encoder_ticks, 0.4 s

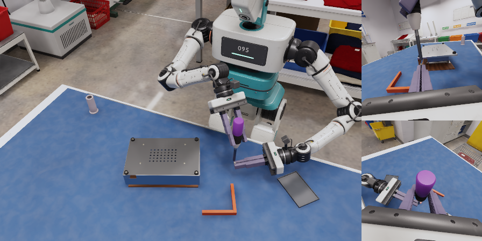R joints 72 5 -57 96 50 -82 26, 528 139 264, 46 54 -70, 76 -65 0, 36. L joints 9 52 -29 103 -49 28 -85, 513 142 107, 55 -82 -15, -83 -56 0, 2. Torso joints 314. Base. Camera 1268 360 1111, -61 -38 -70, -49 87 -5
2864,2103,1405,3142,2622,1117,2349,36,2154,2636,1723,3217,1491,2367,1085,2,314,0,0,2048

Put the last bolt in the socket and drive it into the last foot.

2862,2102,1403,3140,2619,1121,2348,0,2154,2636,1722,3217,1490,2367,1085,0,314,0,0,2048
